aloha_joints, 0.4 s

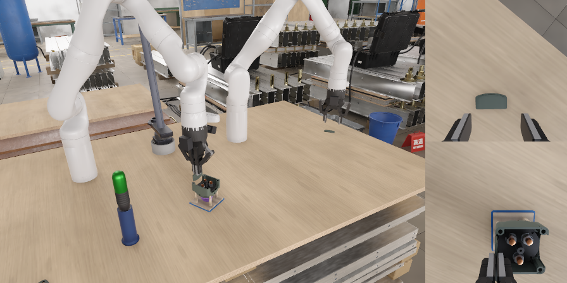R joints 52 33 12 100 -9 48 82, 396 -11 117, 1 0 -100, 89 46 0, 2. L joints -77 37 -12 106 12 38 -69, 220 744 66, 0 1 -100, 80 60 1, 54. Camera 1184 -330 605, -82 39 -43, 45 89 -3
[-1.349, 0.651, -0.211, 1.846, 0.208, 0.663, -1.200, 0.63, 0.902, 0.582, 0.214, 1.738, -0.152, 0.838, 1.430, 0.02]

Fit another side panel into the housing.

[-1.349, 0.651, -0.211, 1.846, 0.208, 0.663, -1.200, 0.63, 0.902, 0.587, 0.211, 1.742, -0.153, 0.828, 1.430, 0.00]
